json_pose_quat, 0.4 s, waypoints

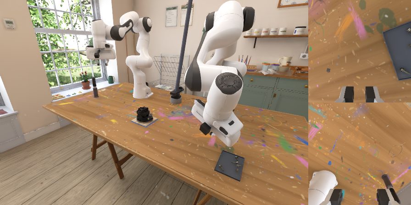R 432 -397 1111, 0 0 -100, 58 -82 0, 47. L 561 427 910, -46 -18 -87, 31 88 -35, 16. Camera 1137 532 1252, -77 -52 -37, -56 83 0
{"right": {"position": [0.432, -0.397, 1.111], "rotation": [0.001, 0.953, 0.302, 0.000], "gripper": 0.047}, "left": {"position": [0.561, 0.427, 0.910], "rotation": [0.215, -0.195, -0.947, 0.141], "gripper": 0.016}}

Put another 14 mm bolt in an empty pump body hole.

{"left": {"position": [0.597, 0.527, 0.865], "rotation": [0.356, -0.059, -0.932, 0.021]}}
